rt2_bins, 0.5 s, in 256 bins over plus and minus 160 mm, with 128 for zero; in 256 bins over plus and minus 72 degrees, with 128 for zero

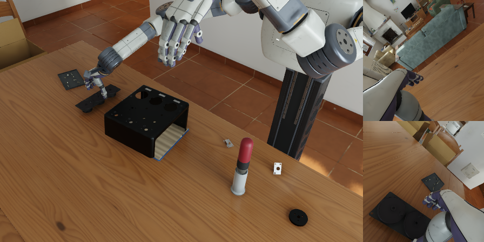R 524 -639 821, 0 -4 -100, 8 -100 4, 84, tips 15 -3 125, 21 96 126, 4 96 125, -12 97 122, -27 97 106. L 618 -57 1278, 0 0 -100, -100 0 0, 96, tips 15 12 123, 21 -106 124, 4 -106 125, -13 -107 122, -28 -104 102. Base. Camera 1074 361 1611, -55 -51 -66, -68 74 0

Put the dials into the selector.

0 128 129 111 126 128 128 32 128 128 128 128 128 128 128 128 128 128 128 128 128 128 128 128 128 128 128 128 128 0 128 128 128 128 128 128 128 128 128 128 128 128 128 128 128 128 128 128
